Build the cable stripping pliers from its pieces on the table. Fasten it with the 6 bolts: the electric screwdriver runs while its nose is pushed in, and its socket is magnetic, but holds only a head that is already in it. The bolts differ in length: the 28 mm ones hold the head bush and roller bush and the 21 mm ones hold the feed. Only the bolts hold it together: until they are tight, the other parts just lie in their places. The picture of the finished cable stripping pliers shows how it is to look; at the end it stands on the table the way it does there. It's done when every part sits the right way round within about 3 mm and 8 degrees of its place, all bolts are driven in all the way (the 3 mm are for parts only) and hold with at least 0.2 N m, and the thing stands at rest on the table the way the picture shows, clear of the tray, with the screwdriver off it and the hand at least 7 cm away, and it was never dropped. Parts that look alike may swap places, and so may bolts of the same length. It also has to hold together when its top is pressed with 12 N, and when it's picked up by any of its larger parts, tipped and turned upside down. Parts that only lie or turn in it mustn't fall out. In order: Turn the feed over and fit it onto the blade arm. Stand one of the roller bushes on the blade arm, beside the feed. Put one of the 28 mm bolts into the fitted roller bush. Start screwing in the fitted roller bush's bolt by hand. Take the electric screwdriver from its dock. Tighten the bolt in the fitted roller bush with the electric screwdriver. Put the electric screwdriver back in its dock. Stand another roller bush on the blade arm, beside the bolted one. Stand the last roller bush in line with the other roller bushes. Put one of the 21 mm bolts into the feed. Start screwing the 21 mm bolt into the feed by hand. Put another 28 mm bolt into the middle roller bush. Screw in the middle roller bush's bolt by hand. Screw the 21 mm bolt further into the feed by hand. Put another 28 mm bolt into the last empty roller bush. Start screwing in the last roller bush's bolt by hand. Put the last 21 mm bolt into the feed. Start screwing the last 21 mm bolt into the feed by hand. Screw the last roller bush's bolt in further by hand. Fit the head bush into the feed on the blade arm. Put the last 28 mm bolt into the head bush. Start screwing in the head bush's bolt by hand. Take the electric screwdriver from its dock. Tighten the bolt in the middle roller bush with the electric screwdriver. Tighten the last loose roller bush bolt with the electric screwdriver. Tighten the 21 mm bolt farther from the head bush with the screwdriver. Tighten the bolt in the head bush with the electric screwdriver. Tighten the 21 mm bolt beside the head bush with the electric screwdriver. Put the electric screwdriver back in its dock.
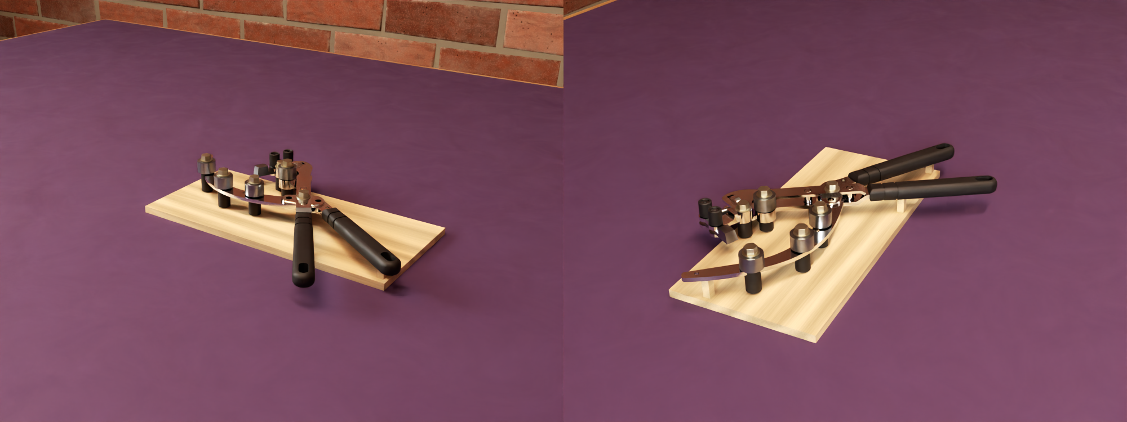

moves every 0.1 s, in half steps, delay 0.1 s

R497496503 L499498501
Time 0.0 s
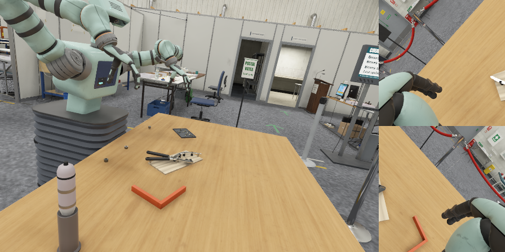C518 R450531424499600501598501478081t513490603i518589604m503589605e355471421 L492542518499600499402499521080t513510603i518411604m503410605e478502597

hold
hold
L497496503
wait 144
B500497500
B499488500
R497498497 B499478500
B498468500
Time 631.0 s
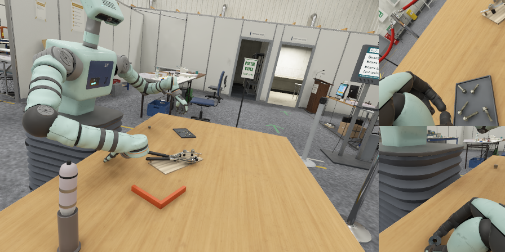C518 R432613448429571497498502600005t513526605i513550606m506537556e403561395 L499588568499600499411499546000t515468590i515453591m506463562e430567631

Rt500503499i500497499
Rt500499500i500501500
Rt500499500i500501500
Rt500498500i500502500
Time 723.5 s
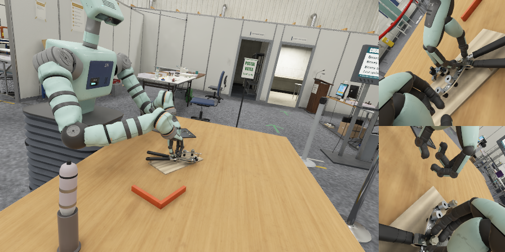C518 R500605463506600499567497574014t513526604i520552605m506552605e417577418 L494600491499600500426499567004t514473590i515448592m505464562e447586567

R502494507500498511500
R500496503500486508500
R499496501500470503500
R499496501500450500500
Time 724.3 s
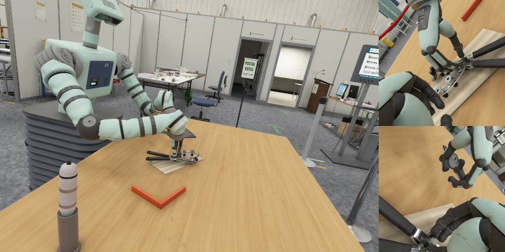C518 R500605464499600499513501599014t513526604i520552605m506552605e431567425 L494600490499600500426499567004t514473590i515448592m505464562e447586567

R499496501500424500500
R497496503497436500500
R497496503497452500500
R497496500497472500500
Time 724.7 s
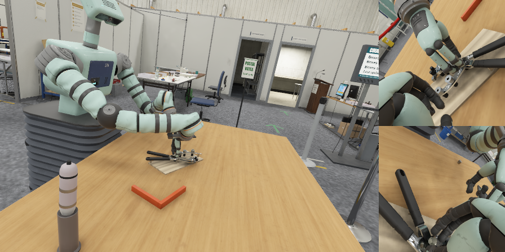C518 R500605465500600500465500594014t513526604i520552605m506552605e439560432 L494600491499600500426499567004t514473590i515448592m505464562e447586567

hold
R496496499500500500500
hold
hold
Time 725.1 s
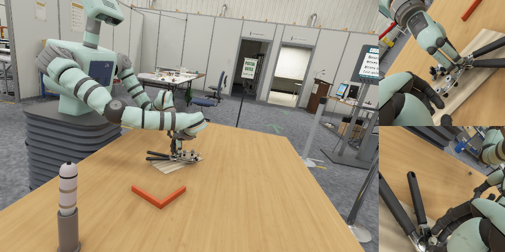C518 R500605464500600499454501589014t513526604i520552605m506552605e442557435 L494600491499600500426499567004t514473590i515448592m505464562e447586567

Ri500499500
Rt500504500i500496500m500496500
hold
Ri500496500
Rt500503500m500497500
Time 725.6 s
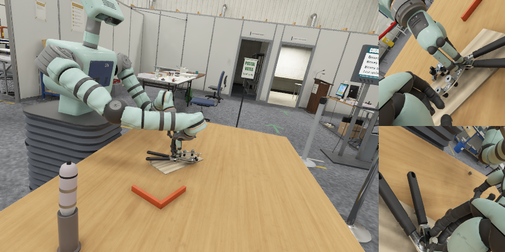C518 R500605464500600499454501589007t513529604i521549605m506549605e442557435 L494600491499600500426499567004t514473590i515448592m505464562e447586567

Rt500501500i499499500m499500500
Rt500502499i499499499
R497496500500516500500t500504499i499497499m500499500
R497496500500538500500
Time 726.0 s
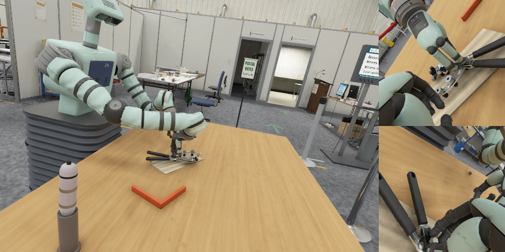C518 R500605464500600499459501591006t512530604i520548605m505548605e441558434 L494600491499600500426499567004t514473590i515448592m505464562e447586567

R497498500500562500500
R497498500500582500500
R497498500500592500500
R497498500501594499500t501502499e436548463
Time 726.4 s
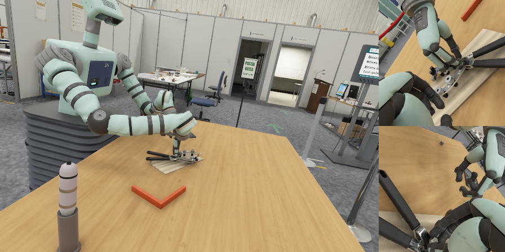C518 R500605464498600498515502599004t512531604i520548605m506547605e429567423 L494600490499600500426499567004t514473590i515448592m505464562e447586567

R497498500501594499500
R497498500500594500500
R497500503500594500500e459534497
R497500503500594497500
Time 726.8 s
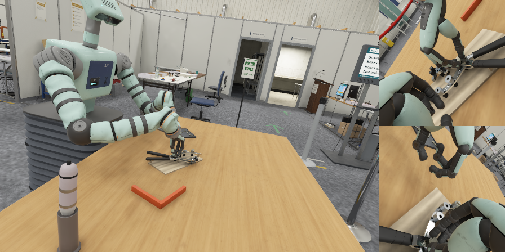C518 R500605463498600500577502564004t512531604i520548605m506547605e418576418 L494600491499600500426499567004t514473590i515448592m505464562e447586567

R497498503500594497500e478538529
R499498501500592500500
R500498503499578499500
R499498501497558500500
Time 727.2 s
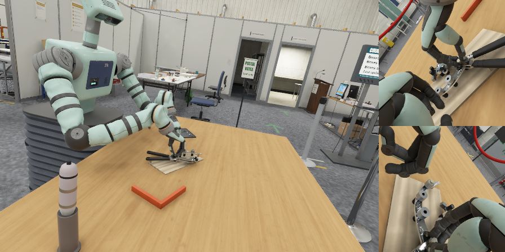C518 R500605463499600502600501502004t513530604i520547605m506547605e415583426 L494600491499600500426499567004t514473590i515448592m505464562e447586567

R499498501497532500500
R499498501497512500500
hold
Ri500499500
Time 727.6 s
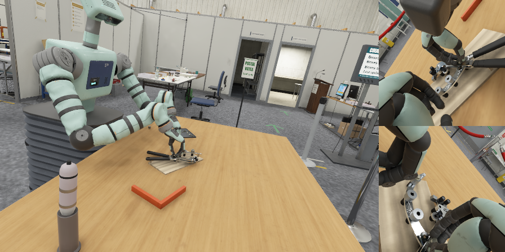C518 R499605463499600501599501486004t513530604i520547605m506547605e416585430 L494600491499600500426499567004t514473590i515448592m505464562e447586567

hold
hold
Rt501501500
Rt500501500i500500499
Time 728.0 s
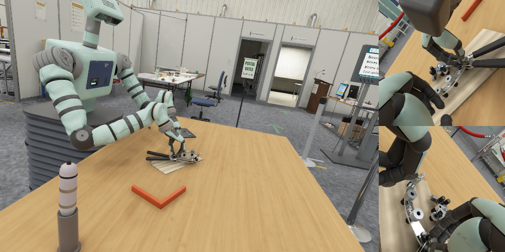C518 R499605463499600501599501487004t513530604i520548605m506547605e416585430 L494600491499600500426499567004t514473590i515448592m505464562e447586567

Rt500499500i500501500m500501500
Rt500498500i500502500m500502500
Rt500498500i500502500m500503500
Rm500502500
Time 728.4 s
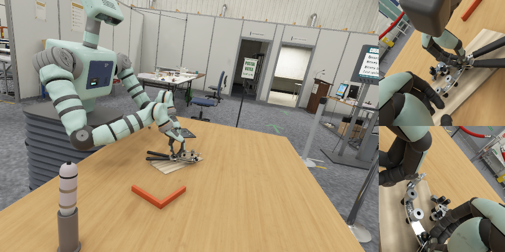C518 R499605463499600501599501487008t512529604i520549605m506549605e416585430 L494600491499600500426499567004t514473590i515448592m505464562e447586567

R499498501500490500500t500499500
R497498500500472500500i500502500m500502500
R497496500500450500500
R497496500500426500500
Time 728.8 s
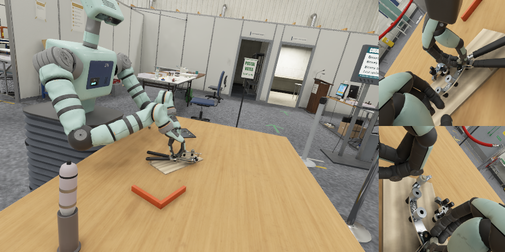C518 R500605463498600500600502508011t512528604i520551605m506551605e415582425 L494600491499600500426499567004t514473590i515448592m505464562e447586567

R497498500501410501500t500499500
R499496499503406500500e519464468
R500496500503406500500
R500496500503404500500
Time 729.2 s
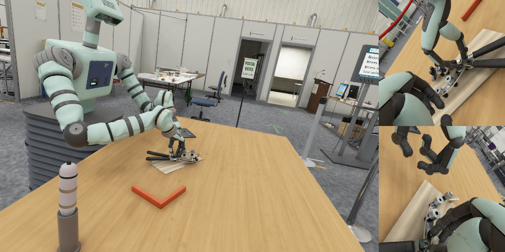C518 R500605463498600499571502571012t512527604i520552605m506552605e419574417 L494600490499600500426499567004t514473590i515448592m505464562e447586567

R500494500501404501500t500499500e552464521
R500494500500406500500t500499500
R500496503500406500500t500500501
R500496503500406500500
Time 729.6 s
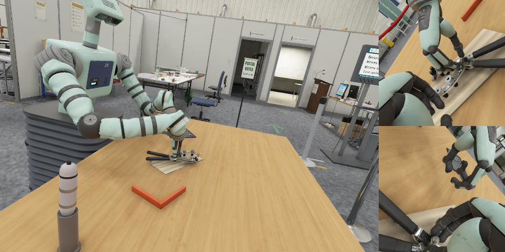C518 R500605464500600499506501600013t512526604i520552605m506552605e431566423 L494600490499600500426499567004t514473590i515448592m505464562e447586567

R500496503500414500500
R499494501499434501500
R496494502499456501500
hold
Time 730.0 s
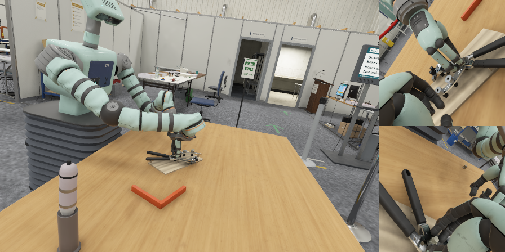C518 R500605465500600500456500590012t512527605i520552605m506552605e442557434 L494600491499600500426499567004t514473590i515448592m505464562e447586567

R497496500497496500500
hold
R496498502500500500500t500505500i500496500m500496500
hold
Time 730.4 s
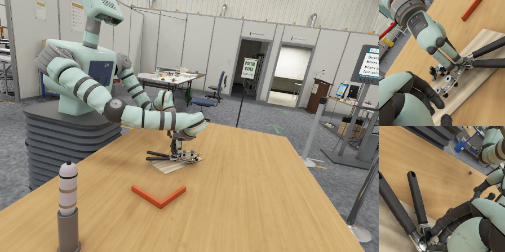C518 R500605464500600499454501589011t512528605i520551605m506551605e442557435 L494600491499600500426499567004t514473590i515448592m505464562e447586567

Ri500496500m500496500
Rt501504498i499499499m500499499
R497496500500508500500t501504498
R497496500500528500500t501506498i499498499m500498499
